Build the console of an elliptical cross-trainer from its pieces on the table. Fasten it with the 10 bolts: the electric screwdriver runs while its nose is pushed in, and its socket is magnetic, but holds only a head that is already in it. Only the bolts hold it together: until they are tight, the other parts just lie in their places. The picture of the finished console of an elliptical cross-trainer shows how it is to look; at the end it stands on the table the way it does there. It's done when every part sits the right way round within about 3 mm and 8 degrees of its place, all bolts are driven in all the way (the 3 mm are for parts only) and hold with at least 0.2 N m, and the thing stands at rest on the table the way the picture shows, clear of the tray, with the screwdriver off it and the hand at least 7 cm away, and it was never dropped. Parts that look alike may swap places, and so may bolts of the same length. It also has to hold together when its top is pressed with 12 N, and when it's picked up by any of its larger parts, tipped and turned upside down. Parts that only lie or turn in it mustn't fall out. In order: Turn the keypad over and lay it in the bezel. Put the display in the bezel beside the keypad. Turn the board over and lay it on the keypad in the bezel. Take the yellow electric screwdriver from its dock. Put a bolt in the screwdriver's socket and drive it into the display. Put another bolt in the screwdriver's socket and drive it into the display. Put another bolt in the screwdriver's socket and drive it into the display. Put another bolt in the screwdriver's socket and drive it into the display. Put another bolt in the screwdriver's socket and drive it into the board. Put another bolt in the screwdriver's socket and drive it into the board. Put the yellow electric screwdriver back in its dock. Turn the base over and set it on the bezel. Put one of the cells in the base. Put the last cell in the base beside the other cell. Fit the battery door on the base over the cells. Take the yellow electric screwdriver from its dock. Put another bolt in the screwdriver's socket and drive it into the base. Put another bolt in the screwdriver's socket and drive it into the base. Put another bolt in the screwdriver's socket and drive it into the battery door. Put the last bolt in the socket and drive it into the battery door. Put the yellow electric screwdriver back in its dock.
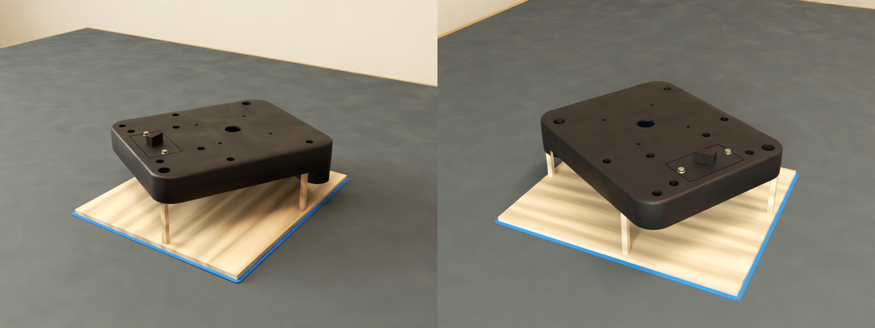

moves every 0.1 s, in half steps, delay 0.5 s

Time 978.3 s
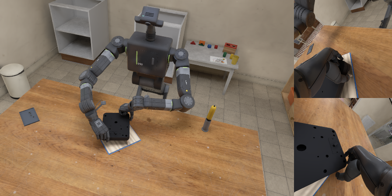C540 R448763469500600500574500433039t515510624i515584625m506543574r490540566l479538559e413721558 L482763516500600499574499433038t512489624i514417626m506456575r490460566l479461560e572725511

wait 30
Rt500501500i500498500 Lt501499500
Rt500504500i501495500 Lt501497500i501501499
R503496503t500513499i501487499m500500498r500500498l500500498 Lt501488499i501510499m500500498r500500498l500500498
R506496505t500501500i500500501m500500499r500500499l500499500 Lt501476497i502522497m500500497r500500497l500500497
R506496505i500504500m500500501r500500501l500500501 L500498500t500502500i500499500m499500500r500500501l500500501
R506496507t500494501i500506501l500500501 L498498499t498508501i499493501m500500501r500500502l500500502
R504498505i500502500r500500501 L494496495t497511501i499490501m500500502
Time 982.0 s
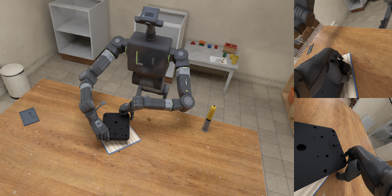C540 R448763469500600500574500433038t515510624i515583625m506544574r490540566l479539559e413721558 L482763516500600499574499433038t515489624i515417626m506456575r490460566l479461560e572725511

hold
Rt500501500 Lt499500500i500500499
Lt500498500
Li500502500
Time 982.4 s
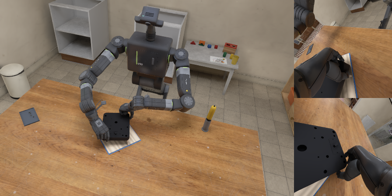C540 R449763469500600500574500433034t515513624i515581625m506543574r490540566l479539559e413721558 L482763516500600499574499433027t517482624i516424625m506456573r490460565l479461559e572725511

hold
Lt500498499i500503500
Lt500491499i501510499m500500498r500500498l500500498
R503496503 L500500500t500485498i501515498m500500497r500500497
L499498498t500489499i501511499m500500497r500500497l501500497
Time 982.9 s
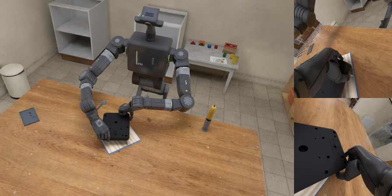C540 R449763470500600500574500433036t514512625i515582626m506544574r490540566l479539560e412721558 L482763515500600499574499433037t515489625i515418625m506456574r490460566l479461560e571724511

R503498503 Li500508499m500500497r500500497
Ri500499500 Lt497495500i500505500m500500497r500500497l501499497
Rt502507500i501493500m500500499r500500499l500500499 L497498497t497497500i500504500m500500497r500500497
Rt501513499i501487499m500500497r500500497l500500497 Lt496498500i499503500m500500497r500499498l500500498
R503498503t502515498i502486498l501500497 Lt496499500i499502500m500500499l500500499
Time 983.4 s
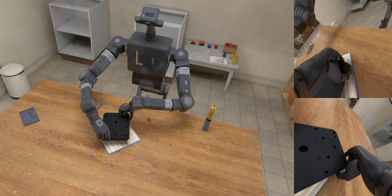C540 R449763470500600500574500433036t514512625i515582626m506544574r490540566l479539560e412721558 L482763516500600499574499433029t517484624i516424625m506456572r490460564l479461558e571725511

Rt502508499i501492499m500500497r500500497 L499498496i499501500m500500501r500499501l500500501
Rt504506499i501493499m500500497r500500497l501501498 Lt497499500m500500502r500500502
R503496503t504503500i501495500m500500497r500500497l500500498 L499498498m500500503r500500502l500500502
Rt504502500i501496500m500500497r500500497l500500498 Lt497499500i499501500r500501502
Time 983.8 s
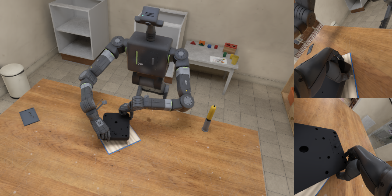C540 R449763470500600500574500433033t514514625i515579626m506544573r490540565l479539558e412721558 L481763516500600499574499433030t517485625i516423626m506456568r490460560l479460555e571725511

Rt504501500i501497500r500501498l499501499 Lm500500502l500501502
Ri501498500m501500500r500501500l500501500 Lr500500502
Rt503501500m500500502r500501502l500500502 Lm500500501
Ri500499500 Lm500500501l500500501
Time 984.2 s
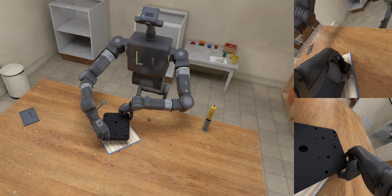C540 R449763470500600500574500433029t512517624i514578625m506544569r490540561l479540555e412721558 L481763515500600499574499433032t517486625i516422626m506456570r490459562l479460556e571724511

Rt502501500m500500503r500500502l500499502
Rr500499502 Lt498499499m500500501
R503498503m500500502l500500502
Rt502501500r500500502
Ri501499500m500500501e525528499 Le489532518
Rm500500501 Lr500500501
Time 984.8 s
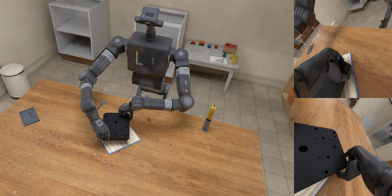C540 R449763470500600500574500433032t514515624i514579625m506544570r490541562l479539556e412721558 L481763515500600499574499433033t517487625i515422626m506456572r490459564l479461558e571725511

R503500503502500499500 L502498499
R500498500t501501500i500499500 L502496501t499499500i500501500
Rt500501500i500499500 L502496501t500499500i500501500r500500499
Rt500499500i500501500m500500499 Lt500501500i500499500
Rt500498500i500502500 Lt500502500i500498500
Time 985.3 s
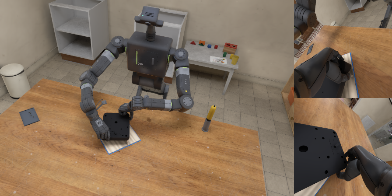C540 R449763470500600500574500433033t514514624i514580625m506544572r490541564l479540558e415725558 L481763516500600499574499433034t517487624i515421626m506456573r490459564l479461558e570729514

Rt500498500i500503500 Lt500503500i500498500
Rt501497500i500503500 Lt500504500i500497500
Lt500502500
Rm500500502r500500501l500500501 Li500498500
R500496500 Lt499499500m500500501r500500501l500500501
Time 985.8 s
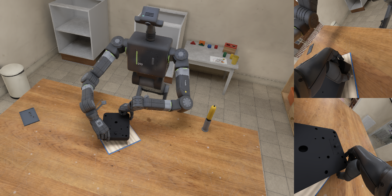C540 R449763470500600500574500433035t513512624i514581625m506544572r490541564l479540558e415725558 L482763515500600499574499433036t517488624i515419626m506456573r490459564l479461558e570729514

R498496499t501500500m500500502 L504498505
R497496497l500499501 L504498507m500500501r500500502
R497496497i501500500r500499501 L506498507t499500500
R497496497 L506500507
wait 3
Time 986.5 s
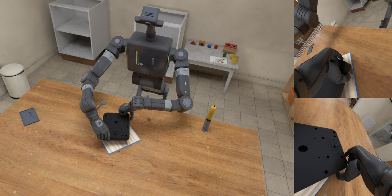C540 R448763469500600501574500433039t515510624i514584625m506543574r490541565l479540559e416724558 L482763516500600499574499433039t516490624i515416626m506456574r490459565l479461559e570729514

hold
hold
hold
hold
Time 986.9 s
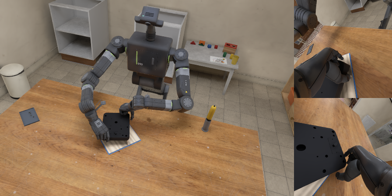C540 R448763468500600500574500433039t515510624i515583625m506543574r490540566l479539560e416724557 L483763516500600499574499433039t515490624i515416626m506456574r490459566l479461559e571729514

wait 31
L502496501
R494494495 L509486508
R488486487 L517474516
R487466483 L521446521
R492446486 L521420521
R493428496 L522398512498496501500
R488422508 L528394504500492500500
R482428532500502500500 L532392495500488500500
R479440554 L533392490502486499500
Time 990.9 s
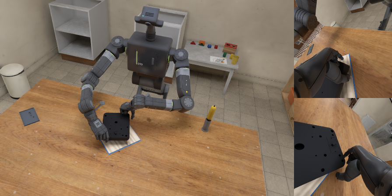C540 R446762467500600500574500433039t515510624i515583625m506543574r490540566l479539560e416722555 L484760518500600499574499433039t515490624i515416626m506456574r490459566l479461559e573728513

R475452572500502500500 L536396487500484500500
R473452577 L540396486500482500500
R473452579502502499500 L547400484500480500500
R477454578502502499500e449492555 L553402482502480499500
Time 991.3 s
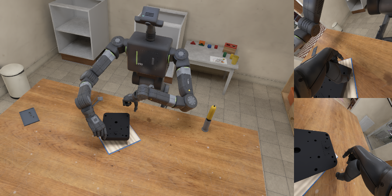C540 R444749466500600500574500433039t515510624i515583625m506543574r490540566l479539560e413717555 L489741520500600498576499435039t515490624i515416626m506456574r490459566l479461559e576720510

R481454577 L556404479502478499500
R482456574500502500500 L560406478499476498500
R480454575 L566410476499472498500
R479454575502502499500 L570418475500470500500
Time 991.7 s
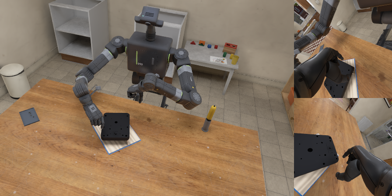C540 R439739479500600500573500432039t515510624i515583625m506543574r490540566l479539560e403718565 L496721517500600498583499444039t515490624i515416626m506456574r490459566l479461559e581710506

R479454575502502499500 L577428473500466500500
R479454577502502499500 L585436469500464500500e571460523
R480454579 L595454463499462498500
R478452582502502499500 L601474462500460500500
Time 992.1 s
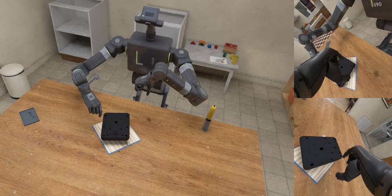C540 R435730494500600499572500431039t515510624i515583625m506543574r490540566l479539560e394716575 L507703513500600499591499458039t515490624i515416626m506456574r490459566l479461559e589700506

R479454577 L601506462500458500500
R480454573502504499500 L597532463500458500500
R481460564 L583554469499466498500
R482464558 L568564476499472498500
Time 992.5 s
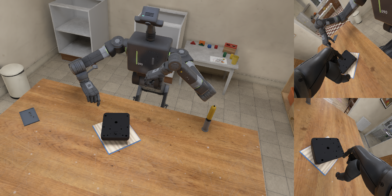C540 R431722508500600500571500430039t515510624i515583625m506543574r490540566l479539560e388712586 L522690507500600499598500480039t515490624i515416626m506456574r490459566l479461559e603693510

R486470550 L551564483499480498500
R488476543 L540556488500484500500
R491482534500502500500 L529542491500488500500
R493486525 L520530496500492500500
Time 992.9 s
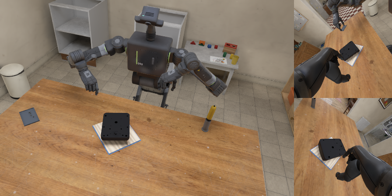C540 R427713523500600500570500428039t515510624i515583625m506543574r490540566l479539560e383708597 L541692499500600499600500507039t515490624i515416626m506456574r490459566l479461559e620695522

R496490514 L510516499
hold
hold
hold
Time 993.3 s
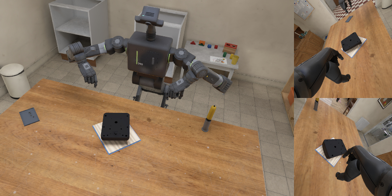C540 R424708532500600500569500428039t515510624i515583625m506543574r490540566l479539560e380704605 L550704496501600499598500521039t515490624i515416626m506456574r490459566l479461559e630697533

hold
hold
hold
L500500500
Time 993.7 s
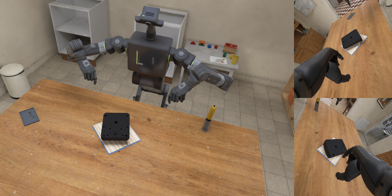C540 R423706535500600500569500427039t515510624i515583625m506543574r490540566l479539560e380703607 L552707496501600499597499523039t515490624i515416626m506456574r490459566l479461559e632696535

hold
hold
hold
hold
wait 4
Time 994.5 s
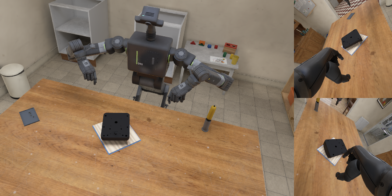C540 R423707534500600500569500427039t515510624i515583625m506543574r490540566l479539560e380703607 L552707495501600499597499523039t515490624i515416626m506456574r490459566l479461559e632697535

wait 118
E502499
E519496
E548490
E582483
E607478
E614477
E599480
E567486
hold
hold
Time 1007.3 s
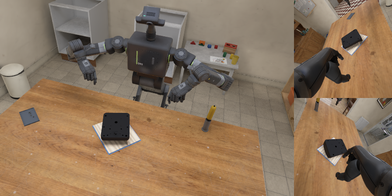C540 R423707534500600500569500427039t515510624i515583625m506543574r490540566l479539560e380703607 L552707495501600499597499523039t515490624i515416626m506456574r490459566l479461559e632697535

hold
hold
hold
hold
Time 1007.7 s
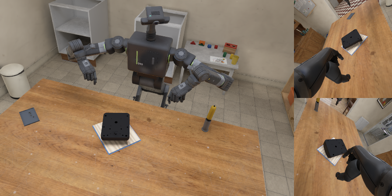C540 R423707534500600500569500427039t515510624i515583625m506543574r490540566l479539560e380703607 L552707495501600499597499523039t515490624i515416626m506456574r490459566l479461559e632697535

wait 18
Lt502499501i500500499
Lt522487501i502501496m500498506r500500502
Lt546464490i504506490m499494515r499499511l499499506
Lt550442473i505502484m498477529r498485528l496495515
Lt526431457i505500485m499469528r497472533l492484525
Lt504448463i503499490m500468519r498471523l492474524
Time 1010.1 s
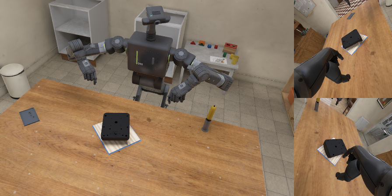C540 R423707534500600500569500427039t515510624i515583625m506543574r490540566l479539560e380703607 L552707495501600499597499523039t515490624i515416626m506456574r490459566l479461559e632697535

Lt496474480i502499496m500481507r499481511
Lt495491494m500491502r500488504l495489505
Lt496497499r500492502l497494501
Lt497498500l499497501
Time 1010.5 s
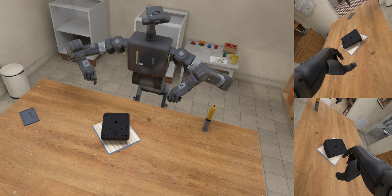C540 R423707534500600500569500427039t515510624i515583625m506543574r490540566l479539560e380703607 L552707495501600499597499523000t569445608i520422612m505443598r488452588l476458571e632697535

hold
hold
hold
hold
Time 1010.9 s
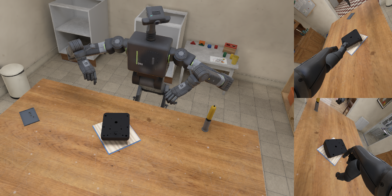C540 R423707534500600500569500427039t515510624i515583625m506543574r490540566l479539560e380703607 L552707495501600499597499523000t567406580i523420605m505417611r487425605l469434590e632697535

hold
L498498499500498500500
L488496492504496508500
L472492482509494518500
L457490472517490529500
L449488465523486538500
L453484466527482543500
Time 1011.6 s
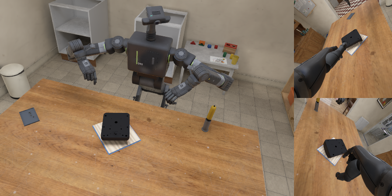C540 R423707534500600500569500427039t515510624i515583625m506543574r490540566l479539560e380703607 L552707495501600499597499523000t564404580i523420605m505416611r487422606l469432591e632697535

L464480470529480544500e497518501
L478478477531478545500
L490478481532476543500
L504478482532474543500
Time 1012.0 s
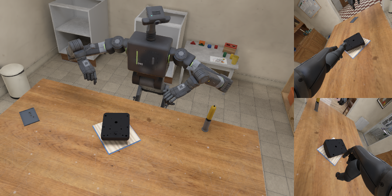C540 R423706535500600500569500427039t515510624i515583625m506543574r490540566l479539560e380703607 L546706492487599507595510528000t564404580i523420605m505416611r487422606l469432591e629700532

L514482484532474541500
L529484485532472541500
L536484487533472539500
L542486494529474533500
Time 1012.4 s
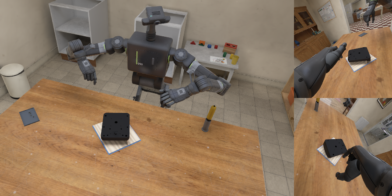C540 R423707534500600500569500427039t515510624i515583625m506543574r490540566l479539560e380703606 L538702487458588522585530545000t564404580i523420605m505416611r487422606l469432591e629704534

L541488498524476528500e540454561
L540490501521478524500
L534494499517482519500
L529498502514488514500
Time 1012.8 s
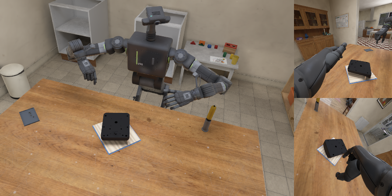C540 R423707534500600500569500427039t515510624i515583625m506543574r490540566l479539560e380703606 L541697484431567529565538566000t564404580i523420605m505416611r487422606l469432591e635704543

L522498504511492510500
L522500504509490510500
L527500503509490510500
L528498504509490510500
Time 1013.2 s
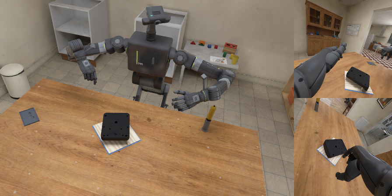C540 R423706535500600500569500427039t515510624i515583625m506543574r490540566l479539560e380703607 L549694483416548525545537581000t564404580i523420605m505416611r487422606l469432591e642694554

L532498505511488512500
L555500513519478519500
L586500522525468526500
L605500533526464528500
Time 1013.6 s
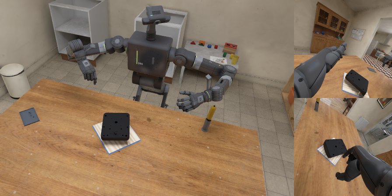C540 R423707534500600500569500427039t515510624i515583625m506543574r490540566l479539560e380703607 L553694483411540522537534586000t564404580i523420605m505416611r487422606l469432591e643699559

L607496540525464526500
L602494547524464523500
L598488552521466520500
L595486557517470519500
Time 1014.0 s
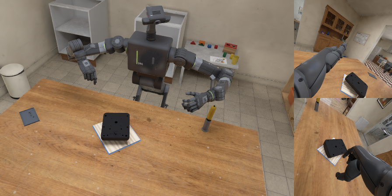C540 R423707534500600500569500427039t515510624i515583625m506543574r490540566l479539560e380703607 L562694484405528515523529593000t564404580i523420605m505416611r487422606l469432591e643711570

L591486560516472516500e467524592
L584490562512474513500
L574498556511478510500
L550520539508486507500
